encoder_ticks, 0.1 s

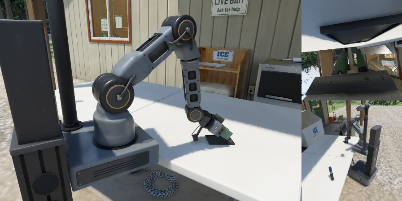R joints 1 46 124 -153 45 -6, 548 -68 47, 75 -34 -57, 40 91 -1, 25. Torso joints 480. Base. Camera -137 -617 475, 46 83 -32, 88 -48 0
2059,2566,3456,311,2565,1975,25,480,0,0,2048

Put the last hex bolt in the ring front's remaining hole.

2060,2567,3456,306,2565,1976,12,480,0,0,2048
